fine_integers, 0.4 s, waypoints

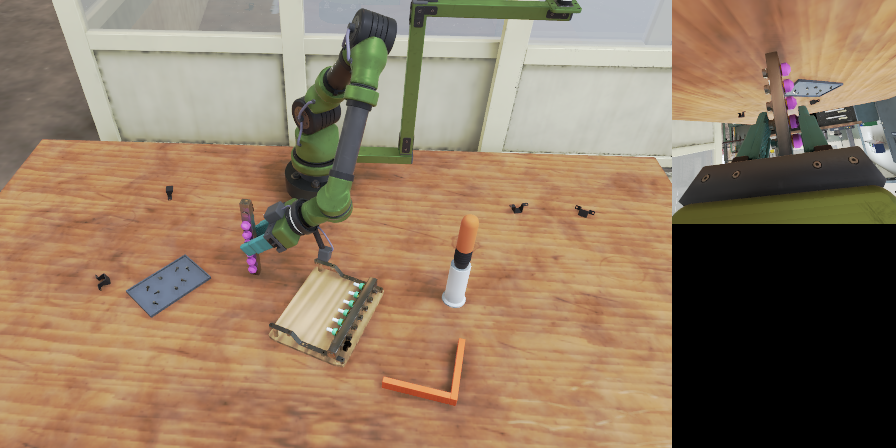R 314 -107 100, -14 -78 -61, 98 -18 0, 40. Camera 1109 109 884, -74 -4 -68, -6 100 0
31439,-10741,9985,18438,15418,-9029,4040

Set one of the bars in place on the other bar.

31486,-10545,10942,18385,15551,-9028,2818
